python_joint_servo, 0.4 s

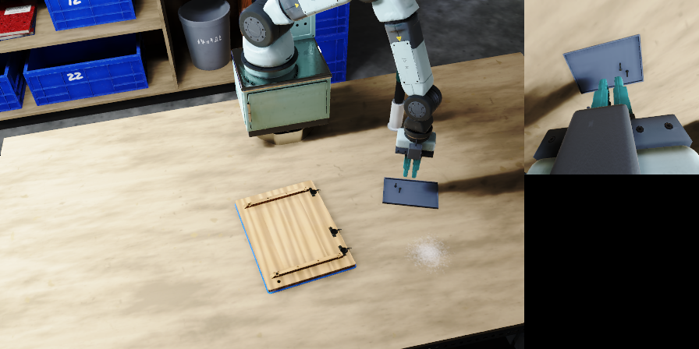R joints -43 51 -3 106 -4 22 70, 366 274 80, 6 -3 -100, -42 -91 1, 11. Camera 1352 -247 1173, -70 9 -71, 18 98 -6
arm.servo_j([-0.757, 0.882, -0.045, 1.846, -0.073, 0.392, 1.224])
arm.gripper.move(0.011)

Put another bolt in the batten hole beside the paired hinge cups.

arm.servo_j([-0.719, 0.988, -0.053, 1.764, -0.050, 0.362, 1.233])
